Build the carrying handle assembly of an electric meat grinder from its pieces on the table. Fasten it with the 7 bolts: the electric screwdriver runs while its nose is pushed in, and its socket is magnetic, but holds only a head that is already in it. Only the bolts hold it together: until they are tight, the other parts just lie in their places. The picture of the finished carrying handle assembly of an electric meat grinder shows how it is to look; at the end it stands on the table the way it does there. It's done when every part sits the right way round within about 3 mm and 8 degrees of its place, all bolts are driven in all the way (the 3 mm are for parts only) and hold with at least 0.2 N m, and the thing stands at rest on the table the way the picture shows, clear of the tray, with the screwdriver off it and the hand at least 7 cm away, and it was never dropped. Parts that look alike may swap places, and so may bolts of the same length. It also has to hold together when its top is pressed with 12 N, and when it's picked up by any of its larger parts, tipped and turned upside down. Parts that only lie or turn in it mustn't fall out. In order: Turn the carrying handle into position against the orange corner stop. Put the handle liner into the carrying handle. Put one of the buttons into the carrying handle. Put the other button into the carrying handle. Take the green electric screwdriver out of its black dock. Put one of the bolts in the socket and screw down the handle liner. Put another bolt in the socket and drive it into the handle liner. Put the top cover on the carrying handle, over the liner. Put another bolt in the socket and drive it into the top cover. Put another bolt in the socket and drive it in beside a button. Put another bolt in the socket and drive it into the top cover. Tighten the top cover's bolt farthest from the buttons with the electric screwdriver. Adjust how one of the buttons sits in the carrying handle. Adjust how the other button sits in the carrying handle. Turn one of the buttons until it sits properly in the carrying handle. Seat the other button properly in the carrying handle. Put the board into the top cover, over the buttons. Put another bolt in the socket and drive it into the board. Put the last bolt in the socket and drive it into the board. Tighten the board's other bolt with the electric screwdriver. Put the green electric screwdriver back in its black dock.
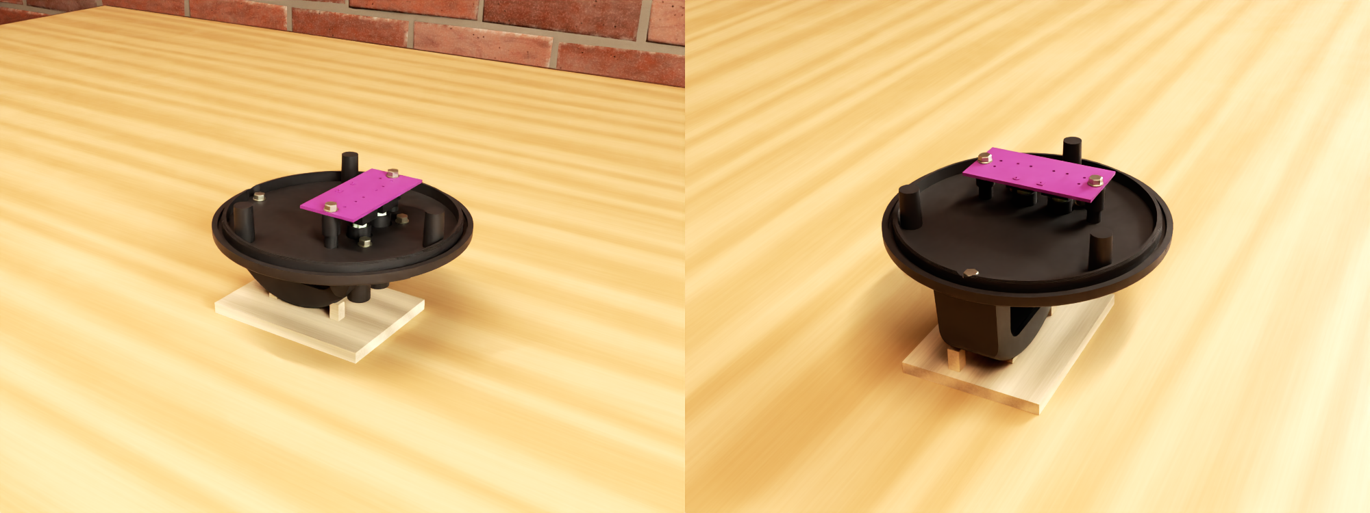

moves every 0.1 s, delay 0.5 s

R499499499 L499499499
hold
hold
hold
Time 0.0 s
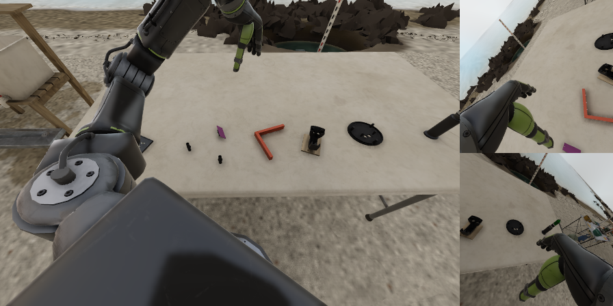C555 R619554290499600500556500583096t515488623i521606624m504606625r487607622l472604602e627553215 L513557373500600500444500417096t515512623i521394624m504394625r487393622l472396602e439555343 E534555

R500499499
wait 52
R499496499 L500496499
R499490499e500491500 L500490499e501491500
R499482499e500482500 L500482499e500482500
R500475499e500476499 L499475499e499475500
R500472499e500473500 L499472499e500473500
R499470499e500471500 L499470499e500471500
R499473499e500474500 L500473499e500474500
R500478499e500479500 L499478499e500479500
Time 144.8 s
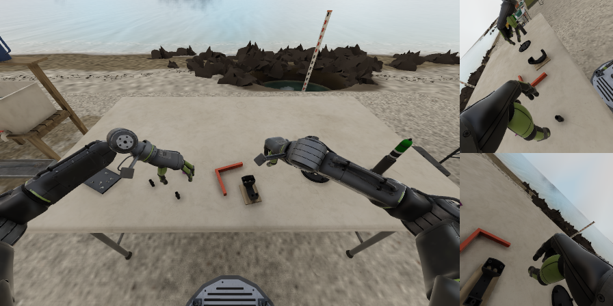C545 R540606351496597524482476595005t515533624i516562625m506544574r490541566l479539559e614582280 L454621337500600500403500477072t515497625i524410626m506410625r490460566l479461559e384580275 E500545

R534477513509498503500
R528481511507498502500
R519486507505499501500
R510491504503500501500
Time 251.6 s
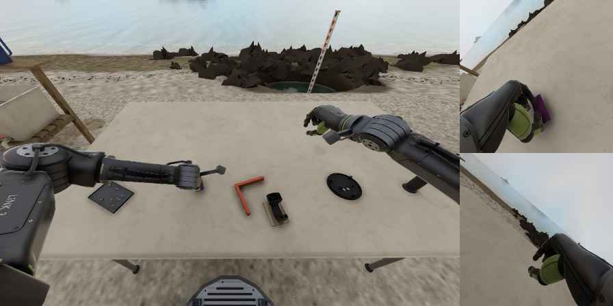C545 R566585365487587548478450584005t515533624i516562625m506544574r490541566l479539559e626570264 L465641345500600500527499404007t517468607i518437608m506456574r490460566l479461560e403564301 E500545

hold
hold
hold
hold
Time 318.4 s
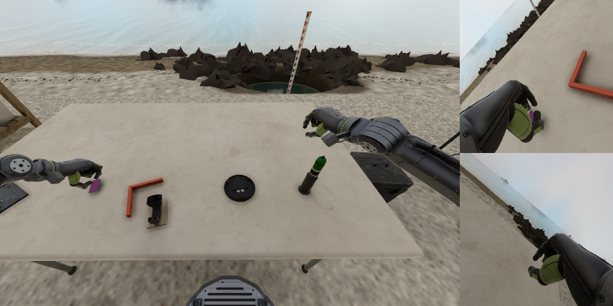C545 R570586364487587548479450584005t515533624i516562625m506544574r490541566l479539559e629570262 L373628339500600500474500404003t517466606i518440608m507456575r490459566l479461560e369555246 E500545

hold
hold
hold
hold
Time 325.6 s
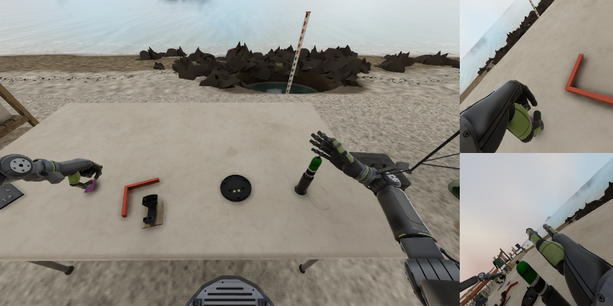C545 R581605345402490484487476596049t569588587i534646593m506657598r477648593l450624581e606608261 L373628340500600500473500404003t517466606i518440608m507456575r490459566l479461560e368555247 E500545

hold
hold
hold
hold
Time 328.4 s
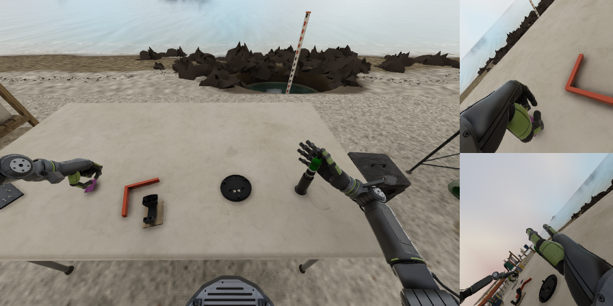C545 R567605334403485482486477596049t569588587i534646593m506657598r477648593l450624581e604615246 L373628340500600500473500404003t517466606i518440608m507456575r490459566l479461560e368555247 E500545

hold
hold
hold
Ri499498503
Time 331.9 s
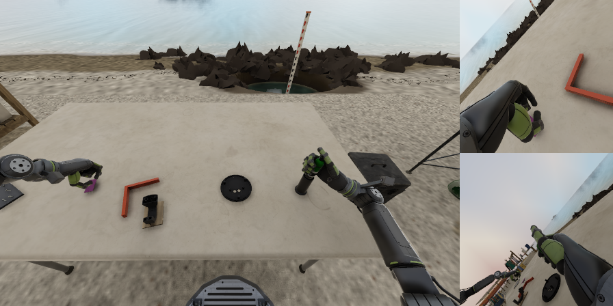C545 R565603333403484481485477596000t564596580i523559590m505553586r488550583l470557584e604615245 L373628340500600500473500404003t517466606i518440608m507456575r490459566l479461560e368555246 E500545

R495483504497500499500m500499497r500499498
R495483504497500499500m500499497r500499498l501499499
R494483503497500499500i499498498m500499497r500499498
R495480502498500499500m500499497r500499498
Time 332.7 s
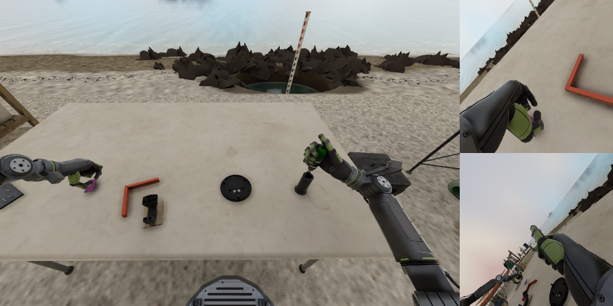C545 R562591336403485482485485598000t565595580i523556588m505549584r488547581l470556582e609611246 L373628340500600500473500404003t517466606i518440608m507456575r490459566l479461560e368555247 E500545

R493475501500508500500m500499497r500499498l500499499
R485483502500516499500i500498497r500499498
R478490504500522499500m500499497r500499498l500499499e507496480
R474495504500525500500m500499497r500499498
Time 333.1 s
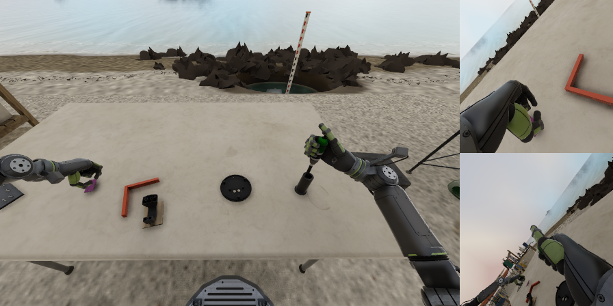C545 R560580337403485483484488598000t565595580i522554587m505547582r488545579l470555581e612607248 L373628340500600500473500404003t517466606i518440608m507456575r490459566l479461560e368555247 E500545

R474497504500525500500i500498497m500499497r500499498l500499499
R479498503501520500500m500499497r500499497
R487498501501513500500m500499497l500499499
R495499500500507500500i500499497m500499497e516473509
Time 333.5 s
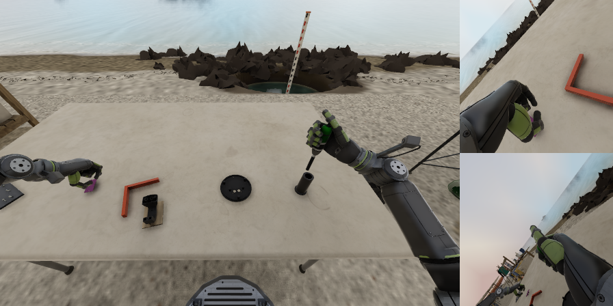C545 R555572339401486499501488599000t566595580i522552586m505546581r488543578l470554580e615605243 L373628340500600500473500404003t517466606i518440608m507456575r490459566l479461560e368555247 E500545

Ri500499497m500499497r500499498l500499499
R501500499m500499497
Ri500499497m500499497r500499497
Ri500499497m500499496l500499499
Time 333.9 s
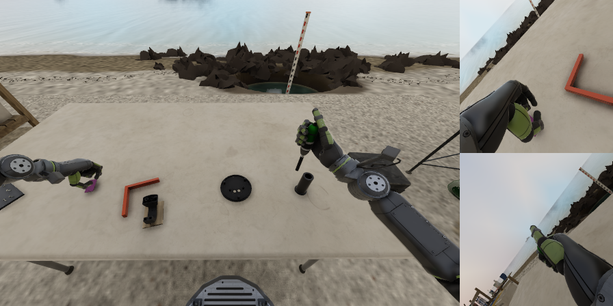C545 R545571342406485529531487594000t565595580i522551585m505544579r488541576l470553580e622595243 L373628340500600500473500404003t517466606i518440608m507456575r490459566l479461560e368555247 E500545

hold
Ri500499497
Rr500500497l500499499
Ri500499497m500500496
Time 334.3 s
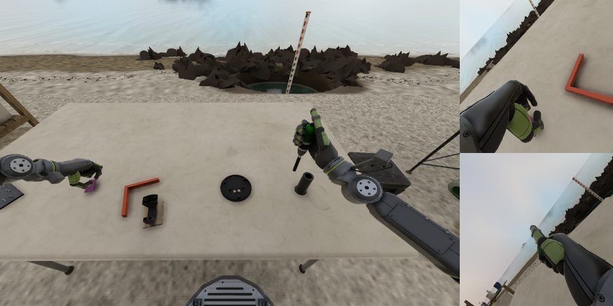C545 R544571343407485533535488593000t566595580i522550585m505543578r488540575l470552579e624592244 L373628340500600500473500404003t517466606i518440608m507456575r490459566l479461560e368555247 E500545

hold
Ri500499497r500500498
Rm500500497l501499499
Ri500499497r500500497
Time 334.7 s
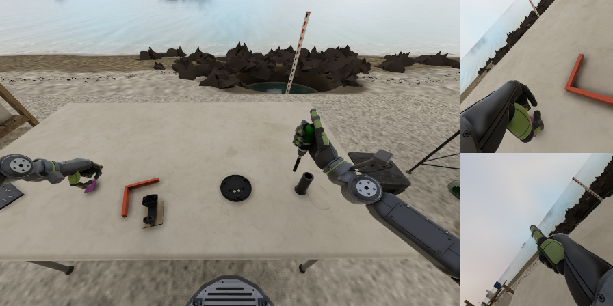C545 R544571343407485533535488593000t566595580i522549584m505542577r489539574l470551578e624592244 L373628340500600500473500404003t517466606i518440608m507456575r490459566l479461560e368555247 E500545

hold
Ri500499497m500500496
Rr500500497l500499499
Ri500499497
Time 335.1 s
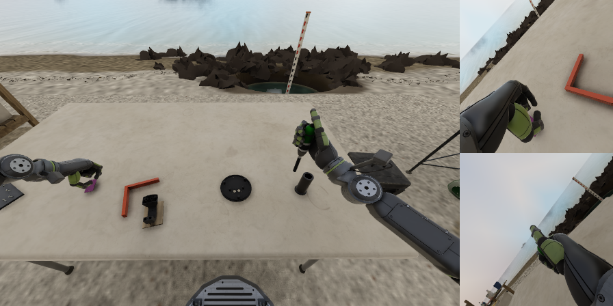C545 R544571343407485533535488593000t566595580i522548583m505541577r489539574l470551578e624592244 L373628340500600500473500404003t517466606i518440608m507456575r490459566l479461560e368555247 E500545

Rm500500496
Ri500499497r500500497
Rl500499499
Rm500500496
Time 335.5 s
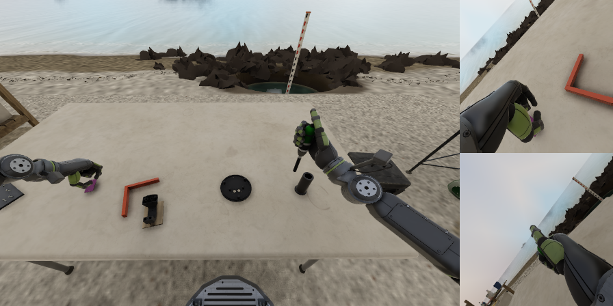C545 R544571343407485533535488593000t566595580i522548583m505541576r489538573l471550577e624592244 L373628340500600500473500404003t517466606i518440608m507456575r490459566l479461560e368555247 E500545

Ri500499497r500500497
hold
Rm500500496
Ri500499497r500500497
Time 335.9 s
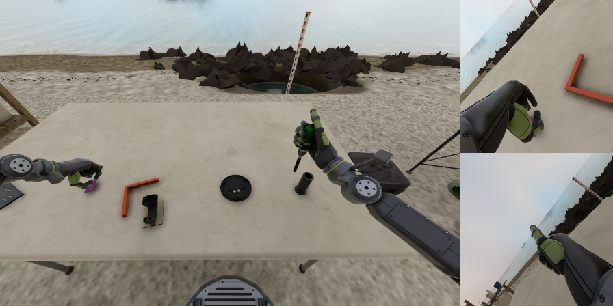C545 R544571343407485533535488593000t566595580i522547582m505540575r489538572l471549577e624592244 L373628340500600500473500404003t517466606i518440608m507456575r490459566l479461560e368555247 E500545

hold
Rl500499499
Ri500499497m500500496r500500497
hold
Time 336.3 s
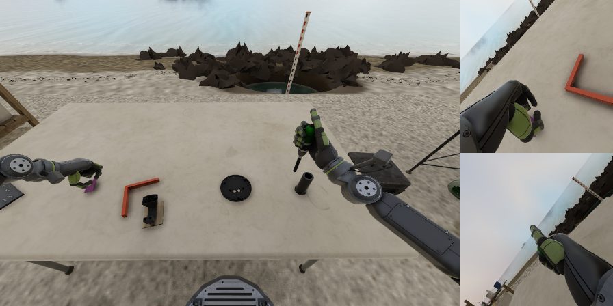C545 R544571343407485533535488593000t566595580i522546582m505540575r489537572l471549577e624592244 L373628340500600500473500404003t517466606i518440608m507456575r490459566l479461560e368555247 E500545

hold
Rr500500497
Ri500499497m500500496
hold
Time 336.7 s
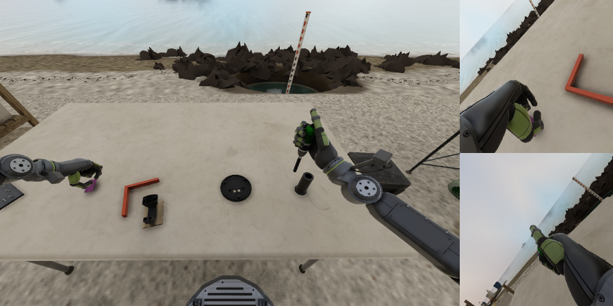C545 R544571343407485533535488593000t566595580i522546582m505539575r489537571l471548576e624592244 L373628340500600500473500404003t517466606i518440608m507456575r490459566l479461560e368555247 E500545

hold
Rl500499499
Rr500500497
hold
hold
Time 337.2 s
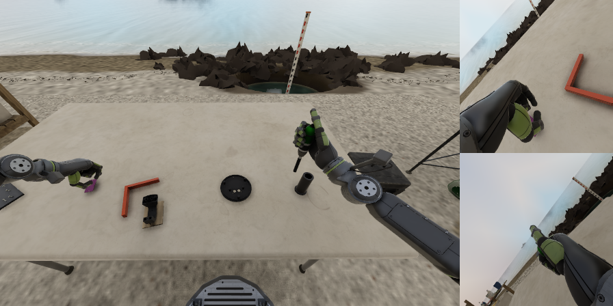C545 R544571343407485533535488593000t566595580i522546582m505539574r489536571l471548576e624592244 L373628340500600500473500404003t517466606i518440608m507456575r490459566l479461560e368555247 E500545

Ri500499497m500500496
hold
hold
hold
hold
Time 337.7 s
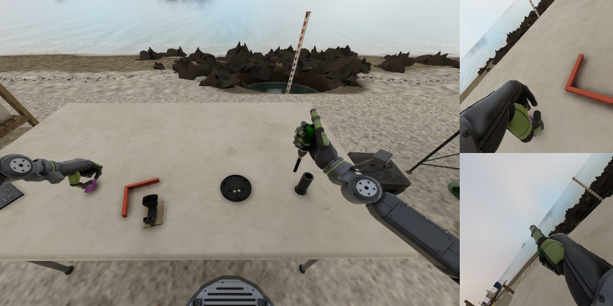C545 R544571343407485533535488593000t566595580i522545581m505539574r489536571l471547576e624592244 L373628340500600500473500404003t517466606i518440608m507456575r490459566l479461560e368555247 E500545

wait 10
B500503500
B499508500
B497516500
B495525500
B494533500
B494539500
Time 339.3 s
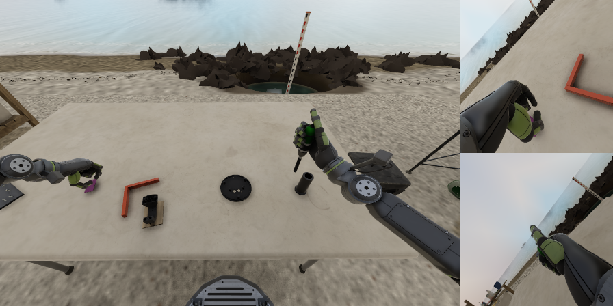C545 R544571343407485533535488593000t566595580i522545581m505538574r489536571l471547576e624592244 L373628340500600500473500404003t517466606i518440608m507456575r490459566l479461560e367555247 E500545

B493545500
B491550499
B490555499
B490559500
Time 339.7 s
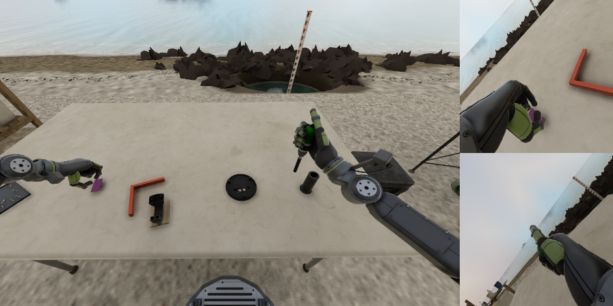C545 R539570342407485533535488593000t566595580i522545581m505538574r489536571l471547576e617591243 L367627340500600500473500404003t517466606i518440608m507456575r490459566l479461560e361553247 E500545

B490562500
B489564500
B489564500
B489564500
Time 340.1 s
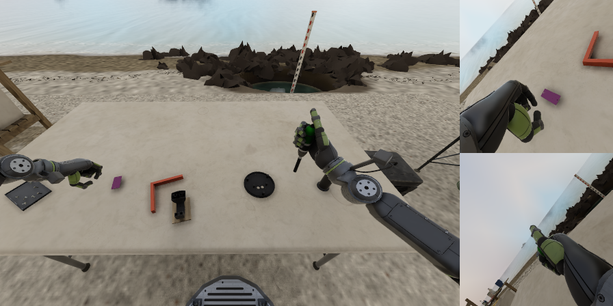C545 R534573340407485533535488593000t566595580i522545581m505538574r489536571l471547576e613593241 L362629338500600500473500404003t517466606i518440608m507456575r490459566l479461560e357556244 E500545

B489564499
B490562499
B490558500
B491554500
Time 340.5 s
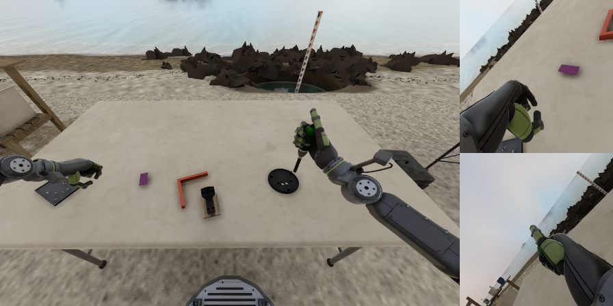C545 R537574340407485533535488593000t566595580i522545581m505538574r489536571l471547576e616595241 L365631338500600500473500404003t517466606i518440608m507456575r490459566l479461560e360558244 E500545

B492550500
B493544500
B493538500
B494531500
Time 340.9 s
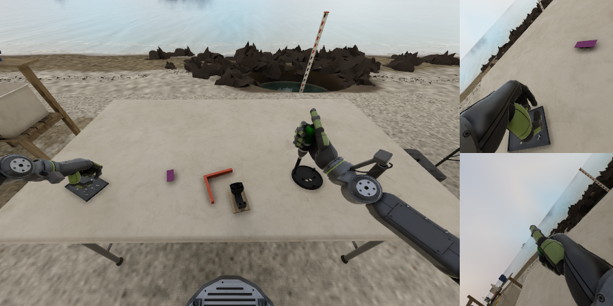C545 R536570343407485532534488593000t566595580i522545581m505538574r489536571l471547576e617592245 L364628339501600500474500403003t517466606i518440608m507456575r490459566l479461560e361554245 E500545

R503499499 B496524500
B498516500
B499508499
hold
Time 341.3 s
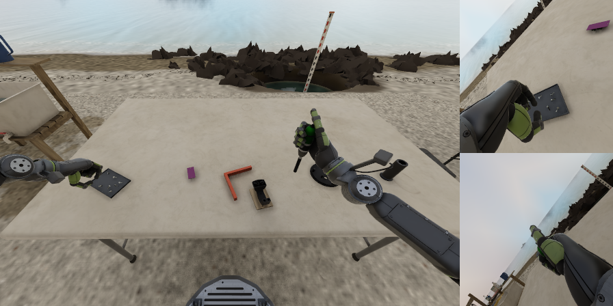C545 R539572343406485532534488593000t566595580i522545581m505538574r489536571l471547576e620593245 L368629338501600500474500403003t517466606i518440608m507456575r490459566l479461560e364556245 E500545

hold
hold
hold
hold
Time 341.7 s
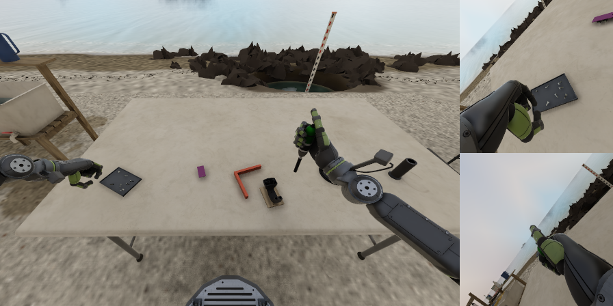C545 R544572344406485532534488593000t566595580i522545581m505538574r489536571l471547576e625593246 L372629339501600500474501403003t517466606i518440608m507456575r490459566l479461560e369555245 E500545

hold
hold
hold
hold
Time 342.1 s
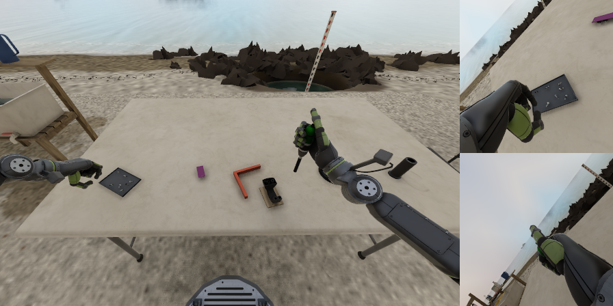C545 R543570344406485532534488593000t566595580i522545581m505538574r489536571l471547576e623591247 L371627340500600500474500403003t517466606i518440608m507456575r490459566l479461560e367554246 E500545

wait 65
Ri500499498m500500497r500500498
hold
hold
Rm500500497
Ri500500498
Rm500500498r500500498
hold
L501497499500498500500
L502495499500496500500
L504496500500489498500
L506498501500482497500
L507501501500476497500
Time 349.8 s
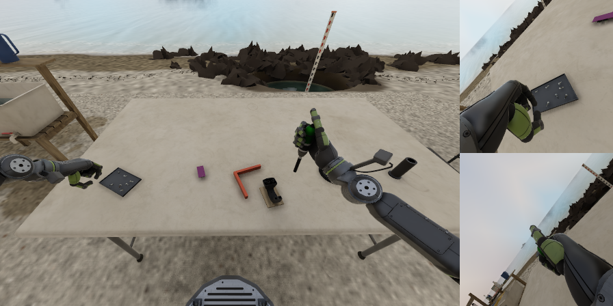C545 R544572343406485532534488593000t566595580i522545582m505538574r489536571l471547576e625593246 L372629338500600500474500403003t517466606i518440608m507456575r490459566l479461560e369555245 E500545

L508504501500472497500
L509506501500471496500
L509507501501470496500
L509507501502469496500
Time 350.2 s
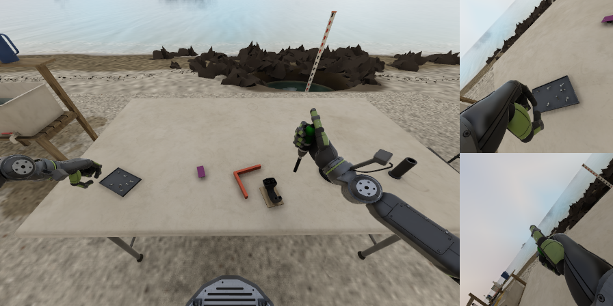C545 R544572343406485532534488593000t566595580i522545582m505538574r489536571l471547576e625593246 L374628339503600500490500400003t517466606i518440608m507456575r490459566l479461560e368555244 E500545

L510506501502469497500
L510506501502469497500
L509506501503469497500
L509507501503472497500
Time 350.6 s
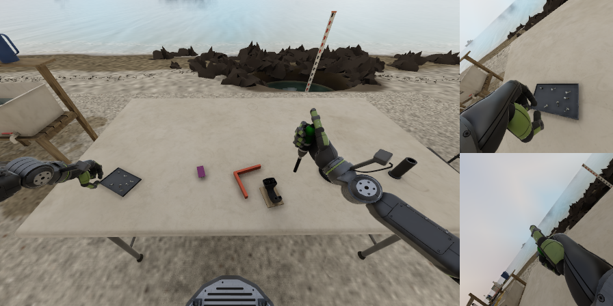C545 R544572343406485532534488593000t566595580i522545582m505538574r489536571l471547576e625593246 L377631339508600502532500405003t517466606i518440608m507456575r490459566l479461560e368556245 E500545

L508509501503475498500e506502522
L505509500502481499500
L503507500501489499500
L502505499
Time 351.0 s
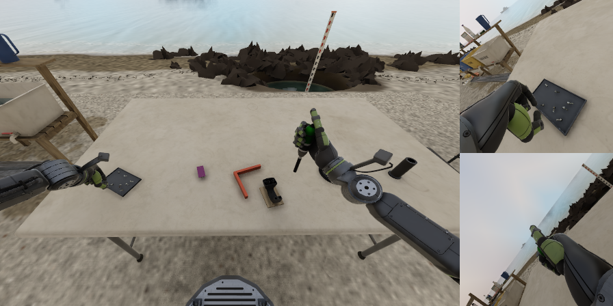C545 R544572343406485532534488593000t566595580i522545582m505538574r489536571l471547576e625593246 L381634340509599510570500429003t517466606i518440608m507456575r490459566l479461560e370557251 E500545

L501501499500499500500
hold
hold
hold
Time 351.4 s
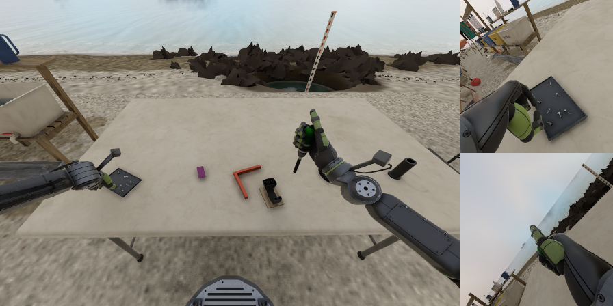C545 R544573343406485532534488593000t566595580i522545582m505538574r489536571l471547576e624594246 L383639341508598515587500451003t517466606i518440608m507456575r490459566l479461560e372559258 E500545

hold
hold
L500499499
hold
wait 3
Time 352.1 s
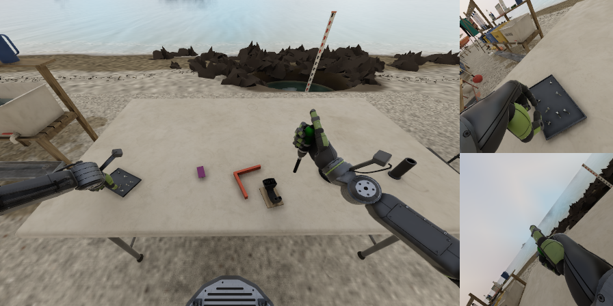C545 R544572343406485532534488593000t566595580i522545582m505538574r489536571l471547576e624594246 L384640341508599515588500452003t517466606i518440608m507456575r490459566l479461560e372559259 E500545

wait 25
L502505503
L503511506
L503516507
L502517505
L501513503
L500508501
L501505500
L501504499
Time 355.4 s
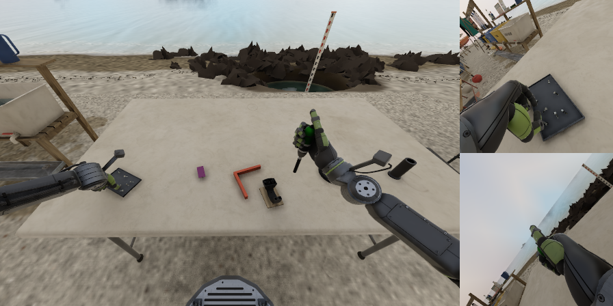C545 R544573344406485532534488593000t566595580i522545582m505538574r489536571l471547576e624594246 L384643343508598515588500452003t517466606i518440608m507456575r490459566l479461560e373561262 E500545

hold
hold
hold
hold
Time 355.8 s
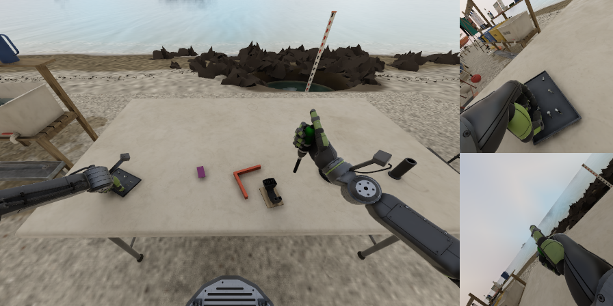C545 R544572343406485532534488593000t566595580i522545582m505538574r489536571l471547576e624593246 L385648344508598515588500452002t517466606i518440608m507456575r490459566l479461560e374563264 E500545

Lt500500502
hold
L501502499t500501502
hold
L500502499t501502502i500501501
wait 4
L501501499t501502502
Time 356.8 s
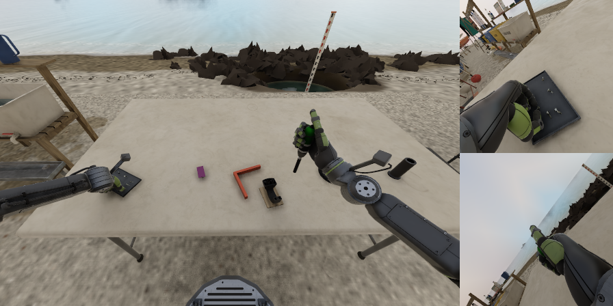C545 R543571344406485532534488593000t566595580i522545582m505538574r489536571l471547576e623592246 L384647346508598516588501452001t517465606i518441608m507456575r490459566l479461560e373562266 E500545

hold
L501500499i500499500
Lt500503501
hold
hold
L500500498
hold
Lt499502501
L500501499
L500502499
Lt499501501
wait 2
Li499500500
Lt499499501i500503500
Lt500499500i500502499m499500499
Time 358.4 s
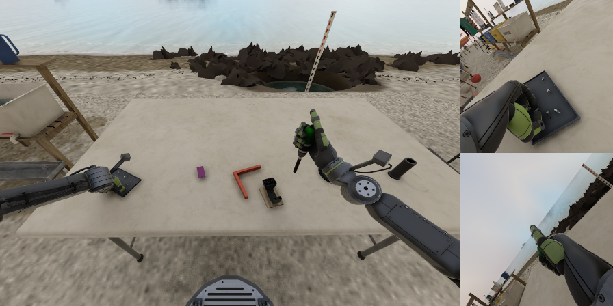C545 R543571344406485532534488593000t566595580i522545582m505538574r489536571l471547576e623592246 L384647346508598516588500452003t518466606i518440608m507456575r490459566l479461560e373562266 E500545

Lt501496498i501504498m500500498r500500498l500500498
Lt501494497i501505497m500500497r500500497
Lm500500497l501500497
Lm500500497r500500497
Lt500498500i500502500m500500497r500500497l501500497
Lm500500497
Lt500498500m500500497r500500497l500500498
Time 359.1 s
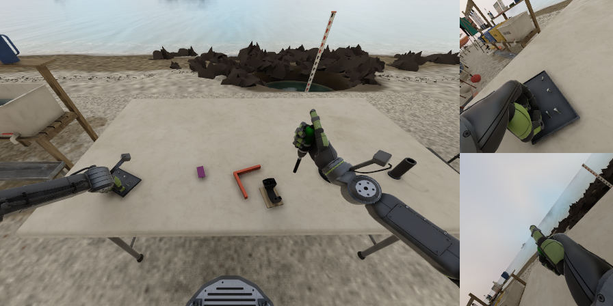C545 R543571344406485532534488593000t566595580i522545582m505538574r489536571l471547576e623592246 L384647346508598515587500452000t518464605i519443606m506456573r490459565l479461559e373562266 E500545

Lt500497499i501503499m500500497l500500498
Lm500500497r500500497l500500498
Lm500500497l500499498
Lt500497499i500504499m500500497r499499498
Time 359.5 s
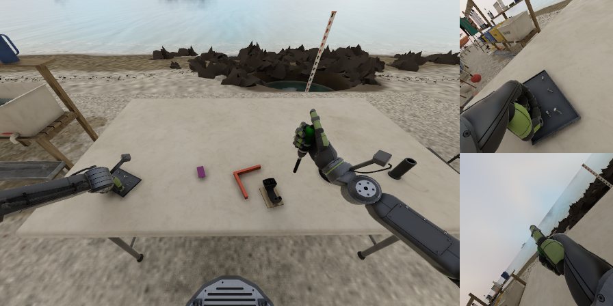C545 R544572343406485532534488593000t566595580i522545582m505538574r489536571l471547576e624594246 L385649344508599515588500452000t518460604i519446605m507456569r490460561l480461555e374563265 E500545

L500498499m500499498
L501496499t500496499l500499499
L501494500r500499499
L500492500t500495498i501504498l500499499
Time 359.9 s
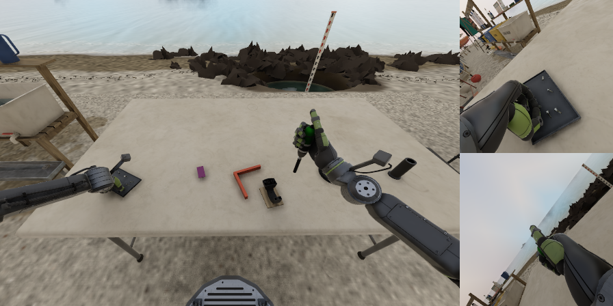C545 R544572343406485532534488593000t566595580i522545582m505538574r489536571l471547576e624594246 L385649344508599515588500452000t518460604i520447606m507456565r491460558l479461553e374563265 E500545

L500491499r500498499
L500490499i501505497
L501493499
hold
